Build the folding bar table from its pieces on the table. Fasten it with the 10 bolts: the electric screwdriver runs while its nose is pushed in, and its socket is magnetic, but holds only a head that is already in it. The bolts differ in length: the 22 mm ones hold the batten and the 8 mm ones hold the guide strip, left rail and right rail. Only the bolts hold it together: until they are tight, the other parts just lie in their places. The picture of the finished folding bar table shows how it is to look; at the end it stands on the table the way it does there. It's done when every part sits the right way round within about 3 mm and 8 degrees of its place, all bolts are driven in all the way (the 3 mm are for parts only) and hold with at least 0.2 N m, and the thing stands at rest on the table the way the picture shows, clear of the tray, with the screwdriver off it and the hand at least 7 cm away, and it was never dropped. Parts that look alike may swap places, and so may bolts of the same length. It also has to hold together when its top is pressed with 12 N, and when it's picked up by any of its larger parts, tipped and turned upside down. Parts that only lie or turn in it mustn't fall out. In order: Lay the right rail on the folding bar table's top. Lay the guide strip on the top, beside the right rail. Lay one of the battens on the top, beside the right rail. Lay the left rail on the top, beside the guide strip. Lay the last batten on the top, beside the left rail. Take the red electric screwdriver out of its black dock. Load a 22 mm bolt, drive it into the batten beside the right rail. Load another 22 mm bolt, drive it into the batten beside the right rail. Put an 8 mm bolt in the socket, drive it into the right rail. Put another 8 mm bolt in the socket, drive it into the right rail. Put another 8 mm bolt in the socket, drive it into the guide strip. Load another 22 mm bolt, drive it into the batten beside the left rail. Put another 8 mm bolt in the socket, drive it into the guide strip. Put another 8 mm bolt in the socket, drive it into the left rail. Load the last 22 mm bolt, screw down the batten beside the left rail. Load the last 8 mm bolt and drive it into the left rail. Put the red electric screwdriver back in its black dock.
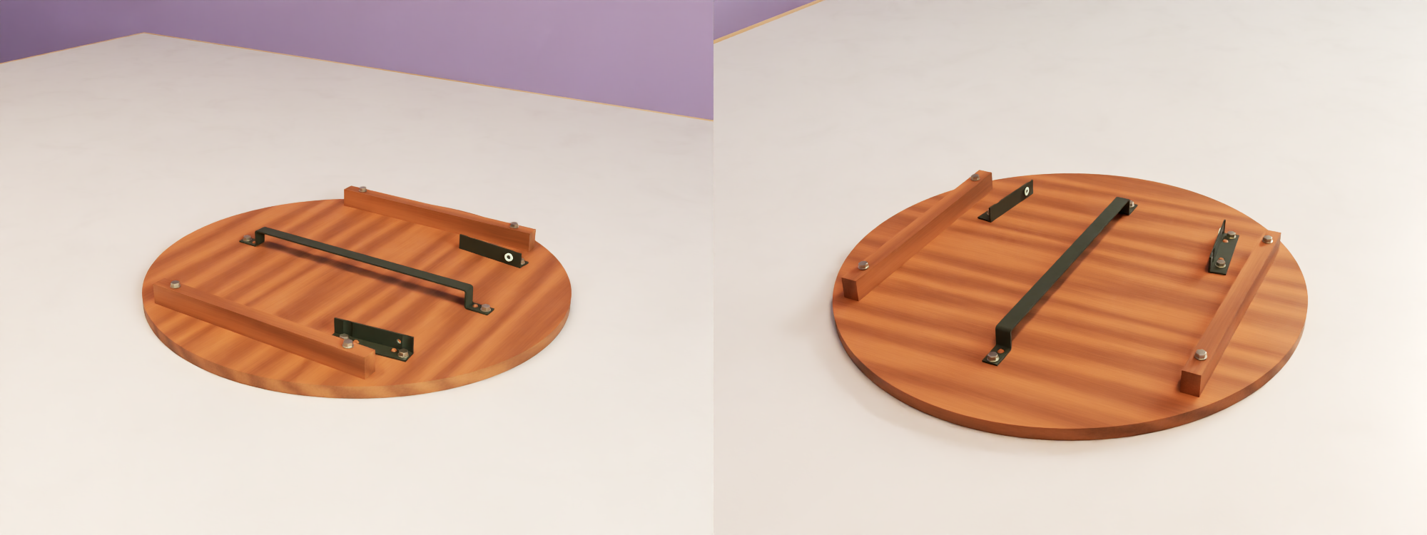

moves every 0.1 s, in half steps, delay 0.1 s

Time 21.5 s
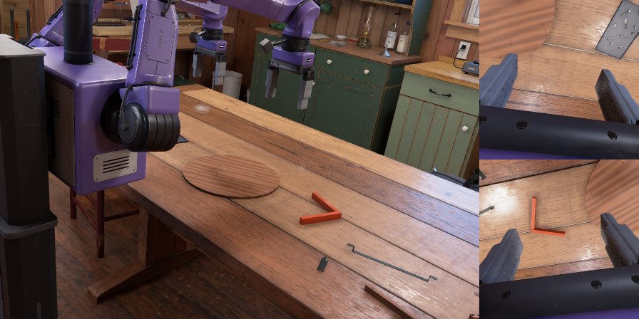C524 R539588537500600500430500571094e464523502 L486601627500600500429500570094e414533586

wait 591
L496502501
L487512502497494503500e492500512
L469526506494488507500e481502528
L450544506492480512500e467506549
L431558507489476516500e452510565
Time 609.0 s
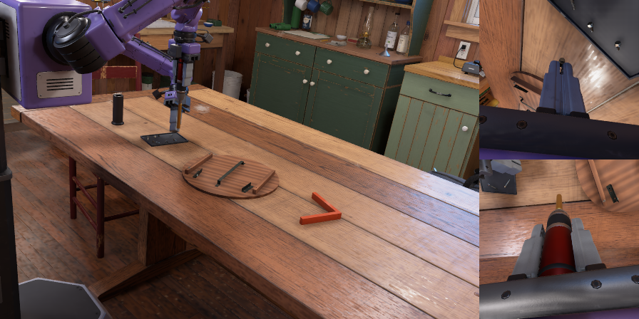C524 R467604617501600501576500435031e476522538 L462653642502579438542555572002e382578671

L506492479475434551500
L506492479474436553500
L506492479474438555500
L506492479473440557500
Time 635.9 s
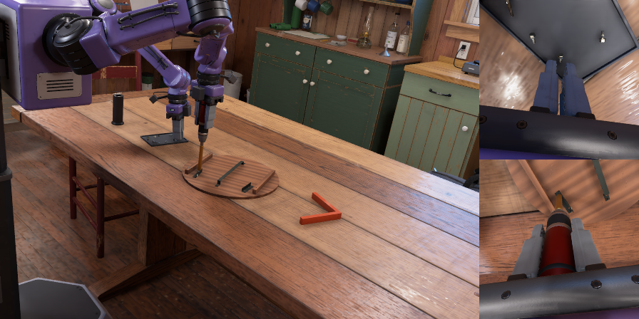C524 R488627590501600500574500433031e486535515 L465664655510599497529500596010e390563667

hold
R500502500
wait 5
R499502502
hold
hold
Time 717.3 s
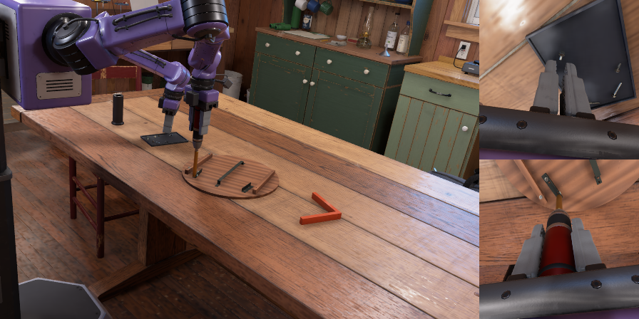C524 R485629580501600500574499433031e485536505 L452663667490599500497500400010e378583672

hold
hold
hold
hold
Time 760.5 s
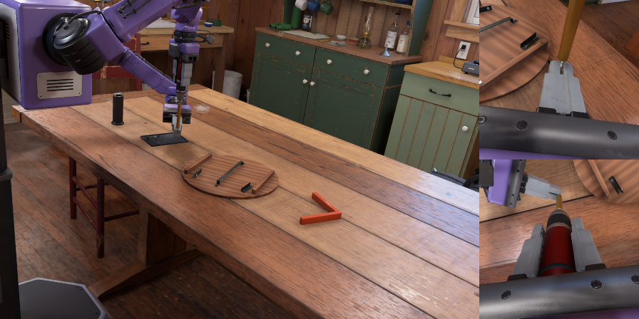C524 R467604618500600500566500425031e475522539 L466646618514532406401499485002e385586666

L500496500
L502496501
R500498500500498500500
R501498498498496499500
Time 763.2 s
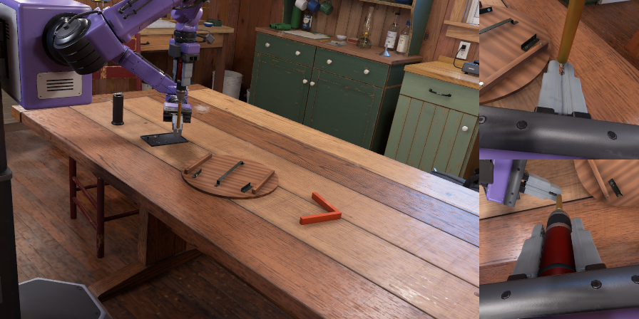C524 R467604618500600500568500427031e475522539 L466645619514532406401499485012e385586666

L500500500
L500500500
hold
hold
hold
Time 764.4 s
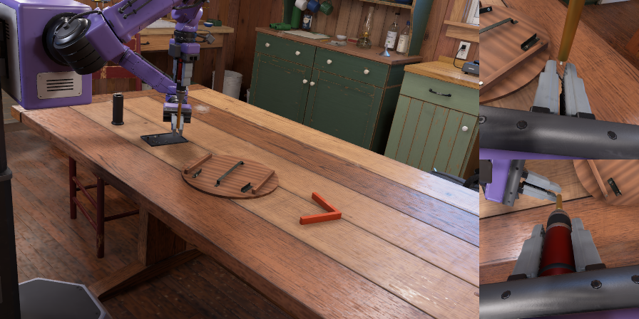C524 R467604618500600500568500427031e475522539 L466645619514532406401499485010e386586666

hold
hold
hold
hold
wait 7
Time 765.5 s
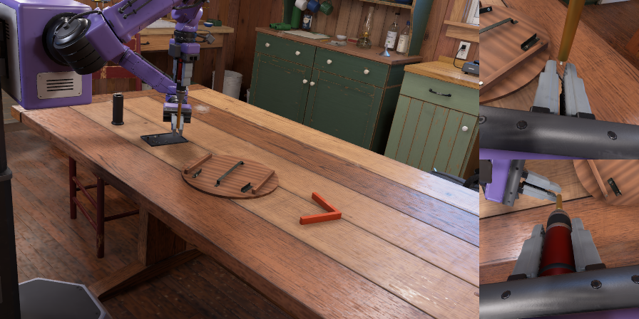C524 R467604618500600500568500427031e475522539 L466645619514532406401499485010e386586666

hold
hold
hold
hold
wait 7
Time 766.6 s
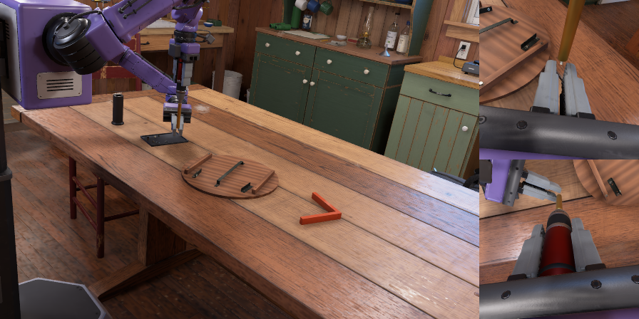C524 R467604618500600500568500427031e475522539 L466645619514532406401499485010e386586666

hold
hold
hold
hold
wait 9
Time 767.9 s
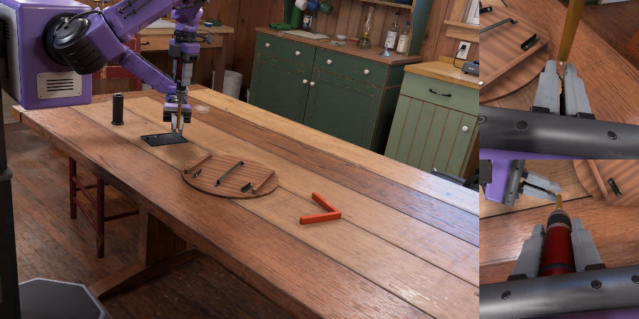C524 R467604618500600500568500427031e475522539 L466645619514532406401499485010e386586666

hold
hold
hold
hold
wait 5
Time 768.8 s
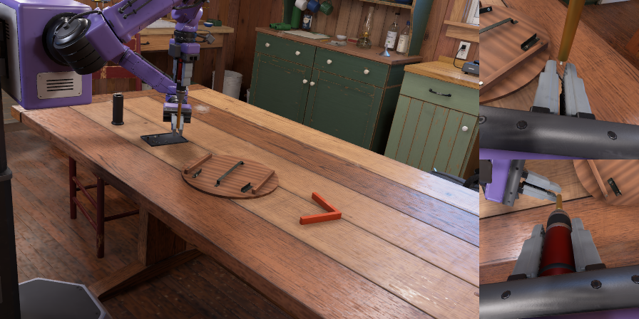C524 R467604618500600500568500427031e475522539 L466645619514532406401499485010e386586666

hold
hold
hold
hold
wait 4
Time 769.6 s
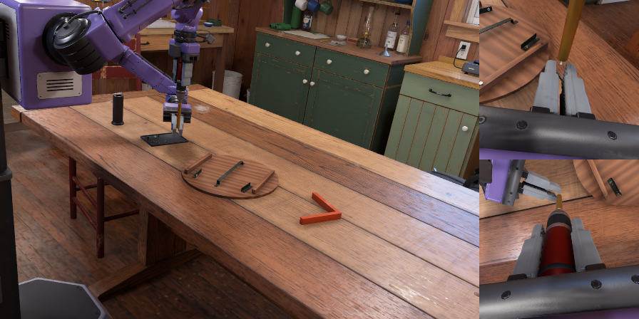C524 R467604618500600500568500427031e475522539 L466645619514532406401499485010e386586666

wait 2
L496502515
L491508537
L485514550510504488500
L483516551524510474500
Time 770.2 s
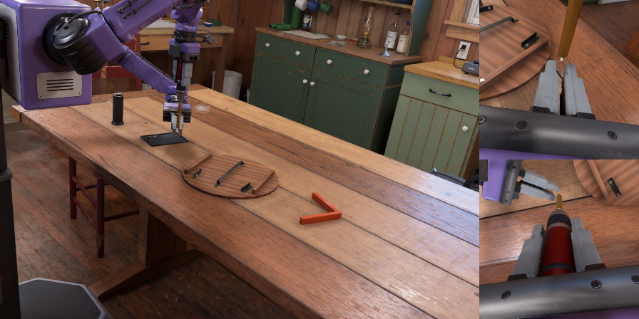C524 R467604618500600500568500427031e475522539 L465646622514532406401500485010e385586666

R515498500 L480514540536516461500
R536498498 L481512530543520452500
R568498497500498500500 L481510522546522449500e462460539
R595498496501496498500 L482510520548524449500
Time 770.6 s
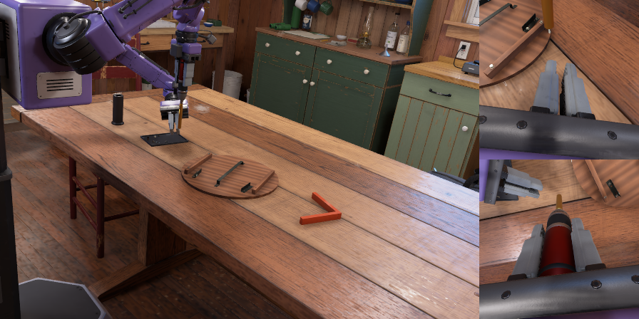C524 R470604618500600499569500427031e477523538 L462649629515547413403524496010e380580672

R613504498501496498500 L482510520550528450500
R620510497501496498500 L481510522551530452500
R620518497502494501500 L481508522551532454500
R616526496 L481508522550534456500e471460521
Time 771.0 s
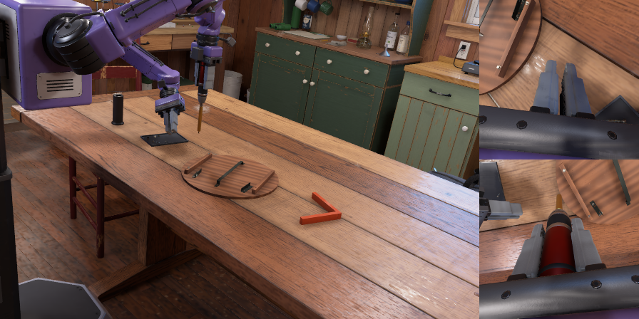C524 R489605618500600500570500429031e480529537 L459651633519566428416549522010e374573677

R614534496501494498500 L481506522552536459500
R610540495501496498500 L479506521553538461500
R607542498501496498500 L481504522552540465500e483456510
R602546499501496498500 L479506521553542468500
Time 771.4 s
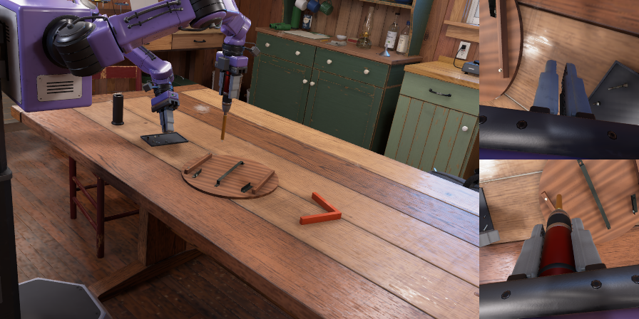C524 R509611617500600500572500431031e484539540 L456652636524581446437555555010e370565679

R584550499501496498500 L479508521554542472500
R558556500 L482506520554544472500
R532552499 L480504519555546476500e509446492
R513544498 L479504521556546479500
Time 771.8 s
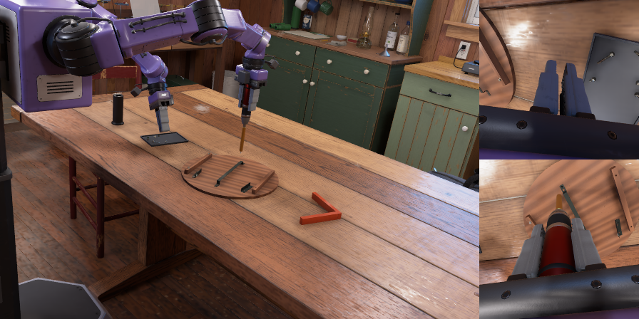C524 R522620617500600500574500432031e485547544 L453653640528590467464542583010e370557679

R502528499 L479502523558546481500
L479504523556546485500e518450482
R500504500 L482516520548540487500
L487536515536530490500
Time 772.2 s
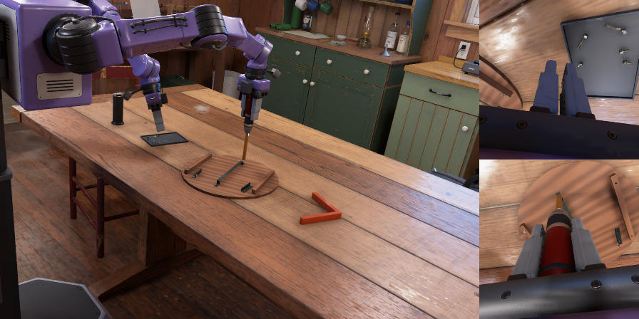C524 R523625617501600500574500432031e485549545 L449654644531594489493514599010e373549677

L493548510523520494500
L496550505
L497536503
hold
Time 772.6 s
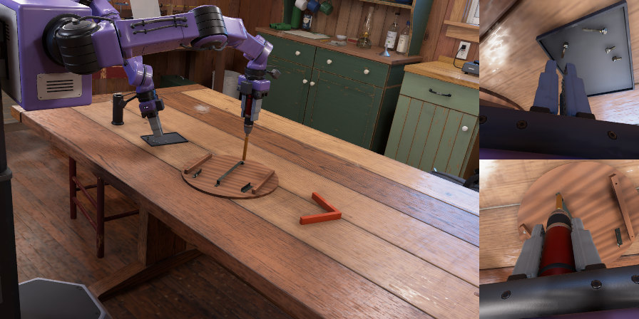C524 R524625617501600500574500432031e485549545 L448662645534594497504501600010e376552675

L498506499
hold
hold
hold
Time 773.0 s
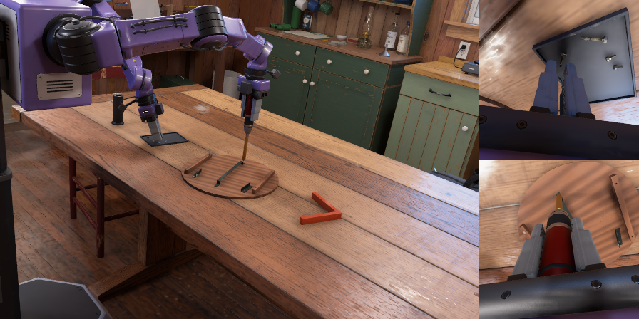C524 R524625617501600500574500432031e485549545 L448663645534594498504501600010e377552675

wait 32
R498498499
R498500501
R497502503
R499504504
R499504502
hold
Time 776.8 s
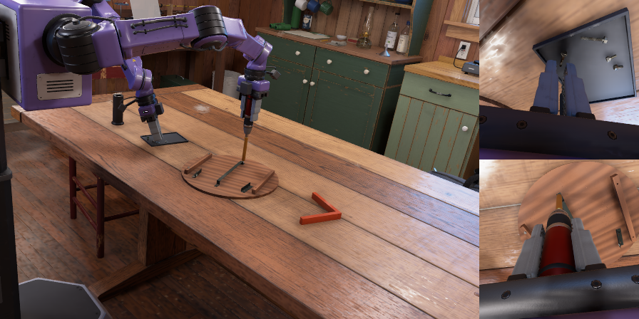C524 R523626617501600500574500432031e485549545 L448663645534594498504501600010e377552675

R498500499
hold
hold
R500498500
hold
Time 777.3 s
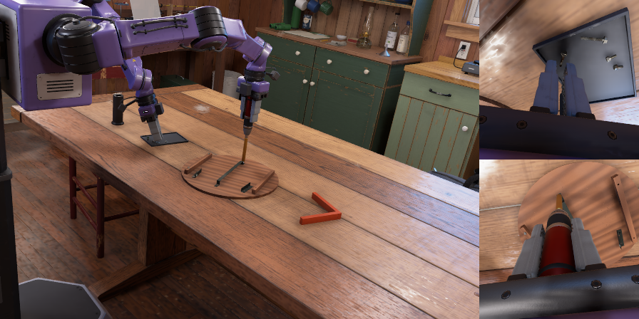C524 R523627617501600500574500432031e485549545 L448663645534594498504501600010e377552675

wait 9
R498500499
R498502499
R498504499
R498504499
hold
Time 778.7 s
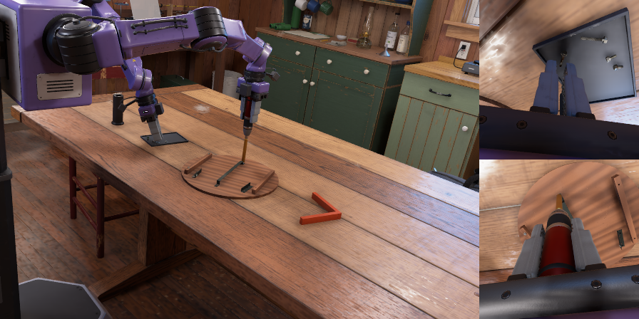C524 R523628617501600500574499432031e485550545 L448663645534594498504501600010e377552675

R498502499
hold
R500502500
hold
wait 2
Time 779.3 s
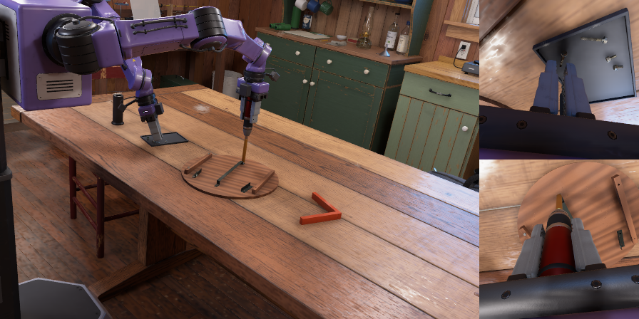C524 R523628617501600500574499432031e485550545 L448663645534594498504501600010e377552675

R500504500
hold
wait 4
R498506499
hold
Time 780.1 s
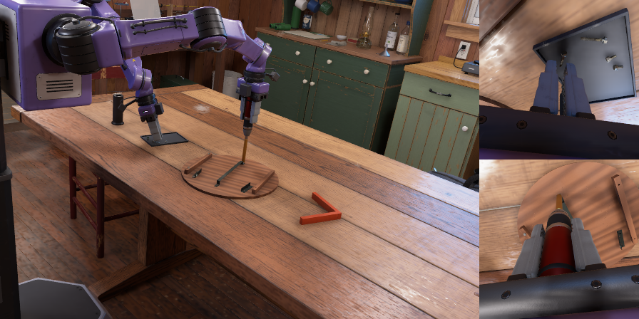C524 R523628617501600500574499432031e485550546 L448663645534594498504501600010e377552675

hold
R500504500
hold
hold
R500506500
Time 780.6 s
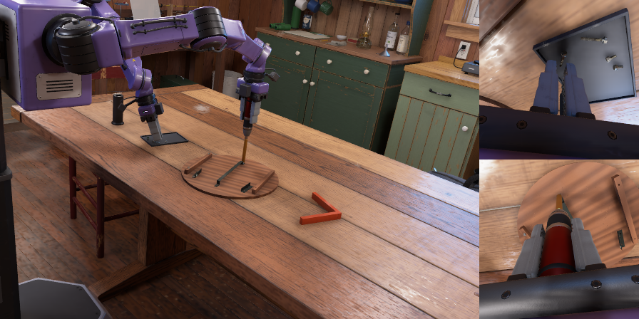C524 R523628617501600500574499432031e485550546 L447663645534594498504501600010e377552675

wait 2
R500506500 L502500501
hold
R502506499
R501506498
hold
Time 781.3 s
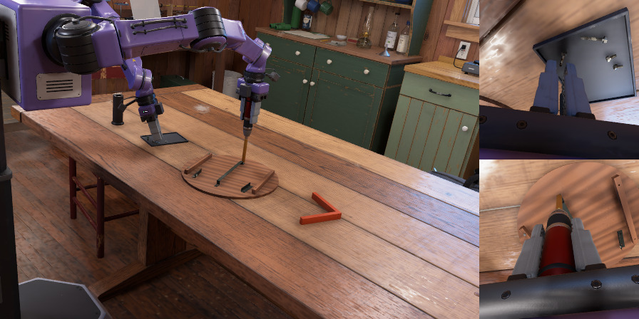C524 R523628617501600500574500432031e485550546 L448663645534594498504501600010e377552675

R500508500
hold
hold
hold
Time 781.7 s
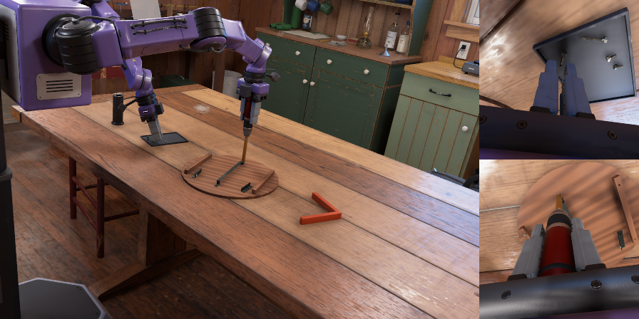C524 R523628617501600500574499432031e485550546 L448663645534594498504501600010e377552675

R498508499
hold
hold
hold
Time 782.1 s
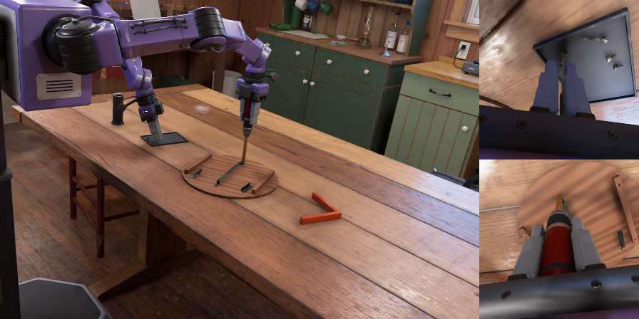C524 R523628617501600500574499432031e485550546 L448663645534594498504501600010e377552675

hold
hold
hold
R501506498
